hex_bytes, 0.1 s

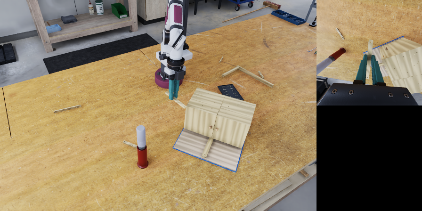R 70 666 799, -1 99 -13, 84 8 53, 12. Camera 880, 1 67 74, 100 -1 0

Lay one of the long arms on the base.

7BD91780E7DF823893FF0
